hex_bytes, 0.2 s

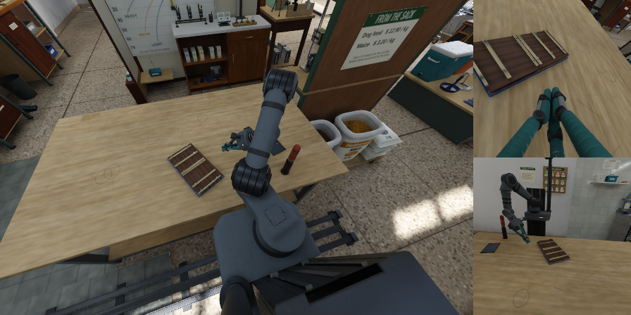R -69 703 539, -72 66 19, -50 -70 51, 5. Base. Camera 786, 0 83 56, 100 0 0

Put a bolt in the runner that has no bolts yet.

97B89995E58C8C258BFFF800800800
